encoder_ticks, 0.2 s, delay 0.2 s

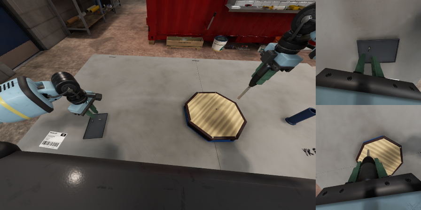R joints 121 51 -84 75 -90 100 -66, 584 -395 242, 0 -1 -100, -100 0 0, 36. L joints 84 68 -68 111 -105 86 -55, 444 367 66, -1 0 -100, -99 11 1, 19. Torso joints 407. Base. Head 5 54. Camera 186 6 542, 58 5 -81, 9 -100 0
3419,2626,1098,2902,1021,3183,1298,36,2998,2817,1272,3313,857,3030,1427,19,407,0,0,2048,2104,2663

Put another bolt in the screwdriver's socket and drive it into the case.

3391,2630,1092,2838,1000,3148,1227,0,2997,2817,1272,3314,857,3030,1428,19,407,0,0,2048,2104,2663
